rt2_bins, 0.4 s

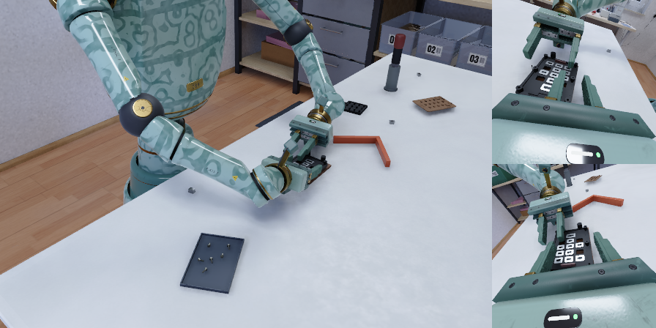R 487 45 803, -12 96 -26, 99 12 0, 72. L 430 84 794, 12 -96 -25, -99 -13 0, 32. Base. Camera 1016 -773 1446, -55 62 -55, 75 66 0

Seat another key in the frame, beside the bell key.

0 128 132 122 128 128 128 89 128 127 127 128 128 128 181 128 128 128
